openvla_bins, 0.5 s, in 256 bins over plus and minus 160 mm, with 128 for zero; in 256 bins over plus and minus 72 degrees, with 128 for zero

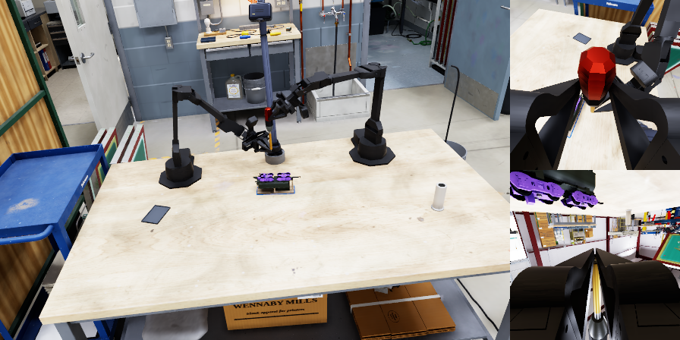R 65 -89 1760, 69 47 -55, 73 -41 55, 2. L 63 -223 1668, -75 63 20, -21 -51 83, 30. Camera 1003, -9 -85 -52

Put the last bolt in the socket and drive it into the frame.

128 126 126 126 128 127 0 129 127 128 127 129 128 77
